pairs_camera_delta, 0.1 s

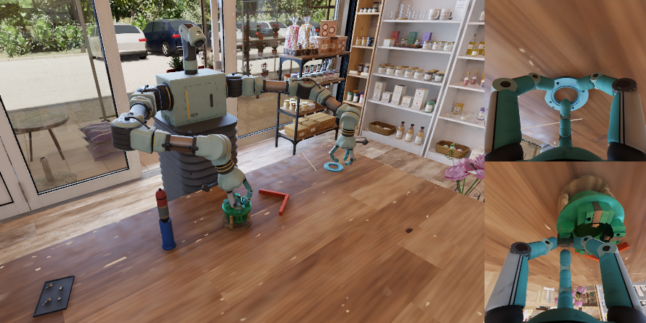R 0 147 1010, 35 81 47, 31 -57 76, 16, tips 0 -20 146, 17 10 145, -8 5 141. L 504 4 1445, 1 89 46, 38 43 -82, 37, tips 0 27 132, 23 -13 132, -23 -13 132. Base. Camera 1460, -1 -89 -46

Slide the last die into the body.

R: position x=+0 y=-3 z=-2 rotation rx=+0.1 ry=+0.2 rz=-0.3 grip=-15 thumb thumb_x=-1 thumb_y=+8 thumb_z=-3 index index_x=-7 index_y=-8 index_z=-4 middle middle_x=+0 middle_y=+0 middle_z=+0 | L: position x=+0 y=+0 z=+0 grip=-1 thumb thumb_x=+0 thumb_y=+1 thumb_z=+0 index index_x=+1 index_y=+1 index_z=+0 middle middle_x=+1 middle_y=+1 middle_z=+0 | base forward=+0 left=+0 turn_left=+0.0
